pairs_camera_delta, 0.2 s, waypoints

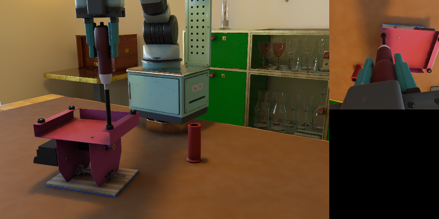R -133 -127 731, 2 97 26, -100 0 8, 36. Camera 417, -2 -97 -26

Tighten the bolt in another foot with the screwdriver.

position x=+2 y=+0 z=-1 rotation rx=-0.3 ry=-0.1 rz=+0.6 grip=-9
